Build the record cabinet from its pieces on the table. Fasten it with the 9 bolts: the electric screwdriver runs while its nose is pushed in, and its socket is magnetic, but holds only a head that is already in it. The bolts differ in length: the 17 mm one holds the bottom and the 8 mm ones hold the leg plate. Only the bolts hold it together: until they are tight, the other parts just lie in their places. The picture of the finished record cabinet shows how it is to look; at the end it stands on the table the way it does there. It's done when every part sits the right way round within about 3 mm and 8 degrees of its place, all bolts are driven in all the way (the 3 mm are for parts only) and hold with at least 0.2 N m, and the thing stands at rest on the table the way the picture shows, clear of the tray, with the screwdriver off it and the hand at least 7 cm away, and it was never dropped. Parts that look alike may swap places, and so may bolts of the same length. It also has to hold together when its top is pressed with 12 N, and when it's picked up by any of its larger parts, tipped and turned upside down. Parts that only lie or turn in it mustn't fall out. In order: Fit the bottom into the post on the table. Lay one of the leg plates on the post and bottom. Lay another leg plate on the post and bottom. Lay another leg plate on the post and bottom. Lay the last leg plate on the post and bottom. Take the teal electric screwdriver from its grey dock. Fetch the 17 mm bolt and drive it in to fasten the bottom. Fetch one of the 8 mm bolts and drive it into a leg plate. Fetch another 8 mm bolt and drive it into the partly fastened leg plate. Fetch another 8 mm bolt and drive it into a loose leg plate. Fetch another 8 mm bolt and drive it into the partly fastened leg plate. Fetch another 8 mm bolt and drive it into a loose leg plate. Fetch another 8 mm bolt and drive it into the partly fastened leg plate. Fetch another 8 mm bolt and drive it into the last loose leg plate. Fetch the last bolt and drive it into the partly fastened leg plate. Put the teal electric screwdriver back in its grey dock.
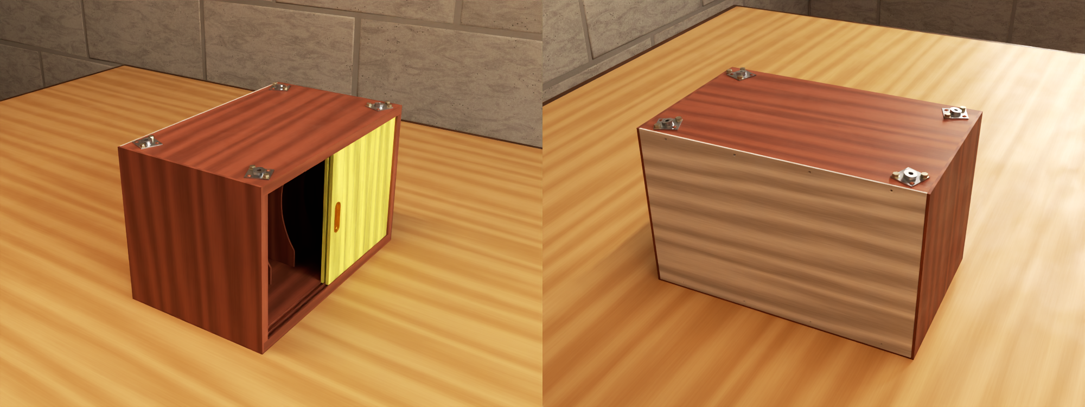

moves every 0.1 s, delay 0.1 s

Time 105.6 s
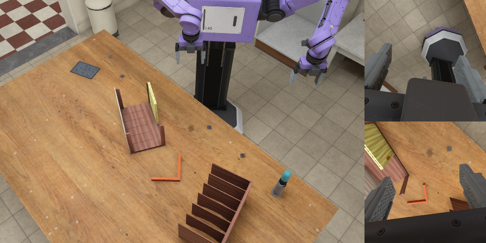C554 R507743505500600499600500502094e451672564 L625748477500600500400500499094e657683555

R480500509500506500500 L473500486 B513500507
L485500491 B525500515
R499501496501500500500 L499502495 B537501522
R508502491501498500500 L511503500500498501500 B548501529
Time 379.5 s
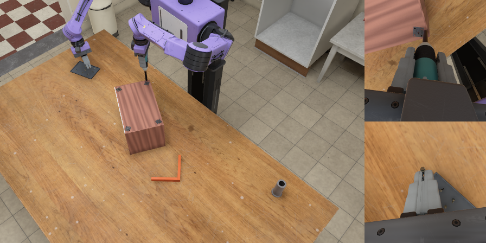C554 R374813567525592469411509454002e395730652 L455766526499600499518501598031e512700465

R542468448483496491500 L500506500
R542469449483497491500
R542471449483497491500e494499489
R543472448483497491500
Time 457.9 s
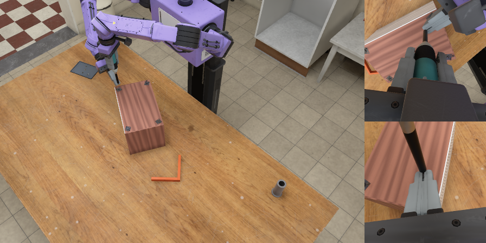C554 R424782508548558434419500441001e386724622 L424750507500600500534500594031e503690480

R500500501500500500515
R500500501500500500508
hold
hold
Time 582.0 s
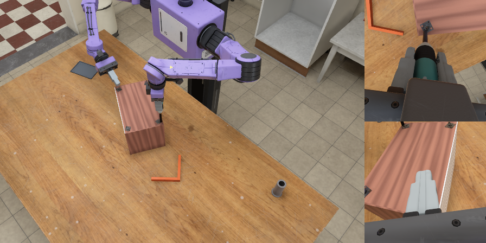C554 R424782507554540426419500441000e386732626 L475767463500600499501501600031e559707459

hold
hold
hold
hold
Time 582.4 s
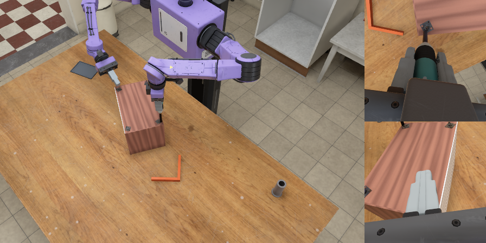C554 R424782507554540426419500441000e386732626 L475767463500600499501501600031e559707459

hold
hold
hold
hold
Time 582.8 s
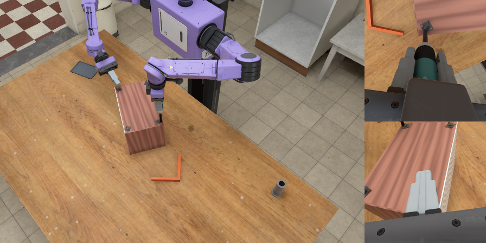C554 R424782507554540426419500441000e386732626 L475767463500600499501501600031e559707459

hold
hold
hold
hold
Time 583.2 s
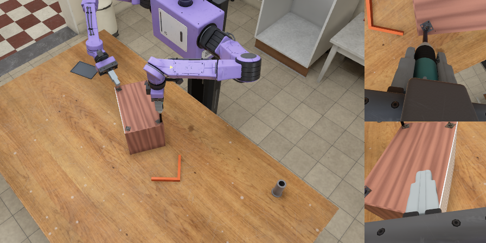C554 R424782507554540426419500441000e386732626 L475767463500600499501501600031e559707459

hold
hold
hold
hold
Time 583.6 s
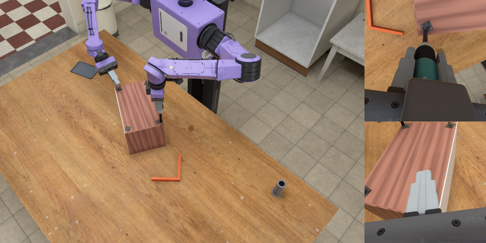C554 R424782507554540426419500441000e386732626 L475767463500600499501501600031e559707459

hold
hold
hold
hold
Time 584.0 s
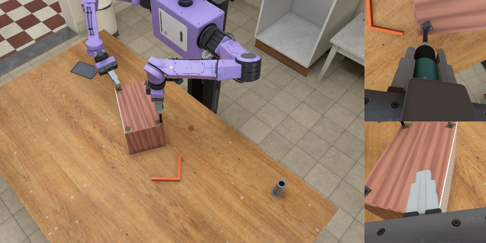C554 R424782507554540426419500441000e386732626 L475767463500600499501501600031e559707459

hold
hold
hold
hold
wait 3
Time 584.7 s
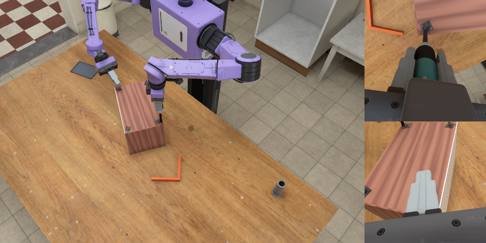C554 R424782507554540426419500441000e386732626 L475767463500600499501501600031e559707459

hold
hold
hold
hold
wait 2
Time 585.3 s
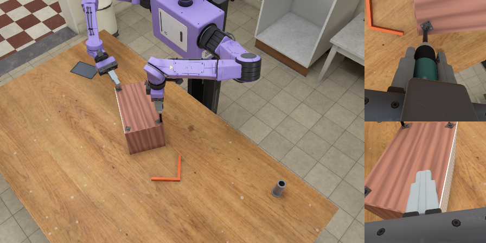C554 R424782507554540426419500441000e386732626 L475767463500600499501501600031e559707459

hold
hold
hold
hold
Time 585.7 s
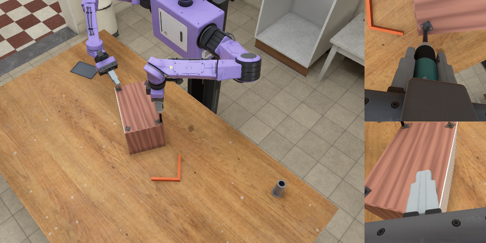C554 R424782507554540426419500441000e386732626 L475767463500600499501501600031e559707459

hold
hold
hold
hold
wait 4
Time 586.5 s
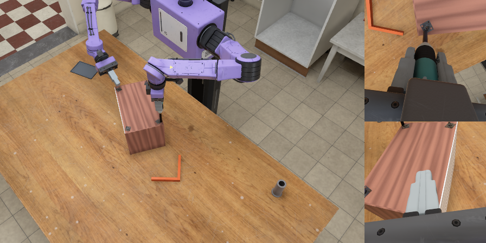C554 R424782507554540426419500441000e386732626 L475767463500600499501501600031e559707459

hold
hold
hold
hold
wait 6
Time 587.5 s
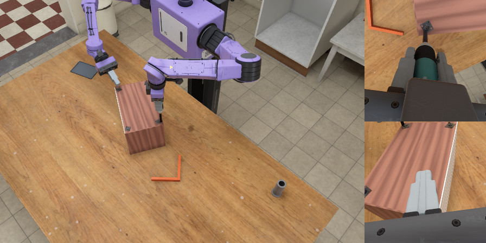C554 R424782507554540426419500441000e386732626 L475767463500600499501501600031e559707459

hold
hold
hold
hold
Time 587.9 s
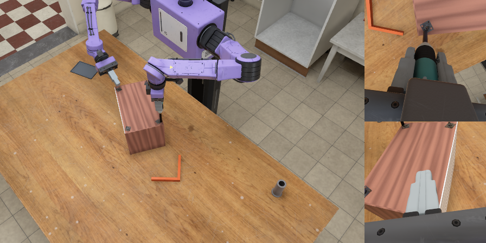C554 R424782507554540426419500441000e386732626 L475767463500600499501501600031e559707459

hold
hold
hold
hold
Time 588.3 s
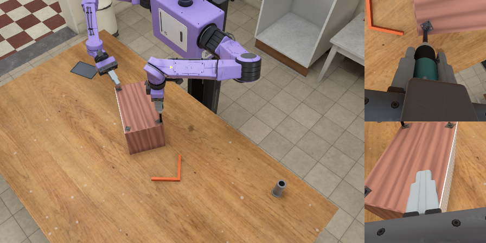C554 R424782507554540426419500441000e386732626 L475767463500600499501501600031e559707459

hold
hold
hold
hold
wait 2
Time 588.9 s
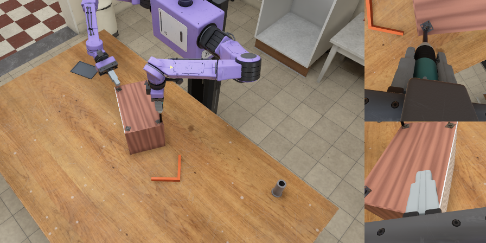C554 R424782507554540426419500441000e386732626 L475767463500600499501501600031e559707459

hold
hold
hold
hold
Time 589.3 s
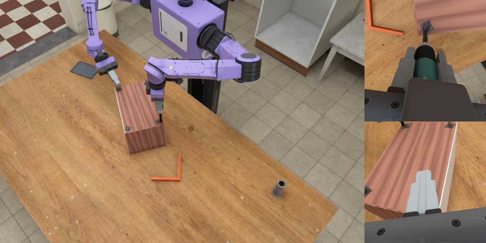C554 R424782507554540426419500441000e386732626 L475767463500600499501501600031e559707459

hold
hold
hold
hold
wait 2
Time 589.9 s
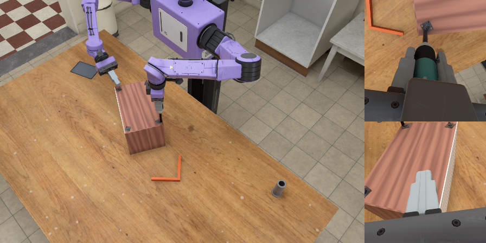C554 R424782507554540426419500441000e386732626 L475767463500600499501501600031e559707459

hold
hold
hold
hold
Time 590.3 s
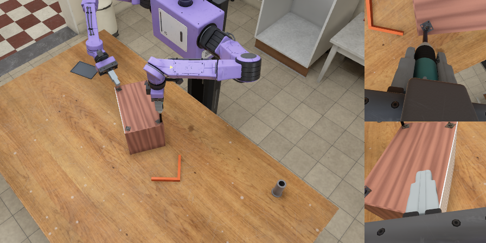C554 R424782507554540426419500441000e386732626 L475767463500600499501501600031e559707459

hold
hold
hold
hold
hold
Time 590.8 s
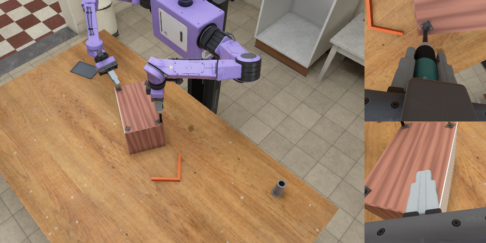C554 R424782507554540426419500441000e386732626 L475767463500600499501501600031e559707459

hold
hold
hold
hold
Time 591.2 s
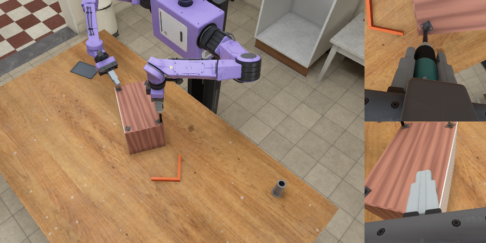C554 R424782507554540426419500441000e386732626 L475767463500600499501501600031e559707459

hold
hold
hold
hold
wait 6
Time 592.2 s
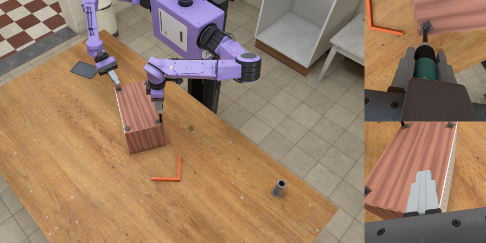C554 R424782507554540426419500441000e386732626 L475767463500600499501501600031e559707459

hold
hold
hold
hold
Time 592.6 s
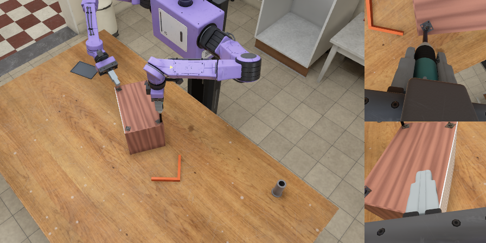C554 R424782507554540426419500441000e386732626 L475767463500600499501501600031e559707459

hold
hold
hold
hold
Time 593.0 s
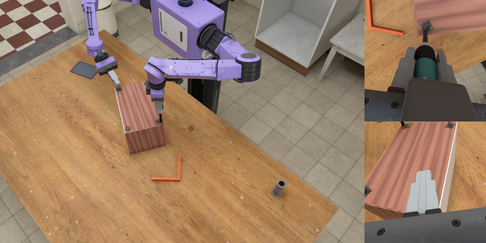C554 R424782507554540426419500441000e386732626 L475767463500600499501501600031e559707459

hold
hold
hold
hold
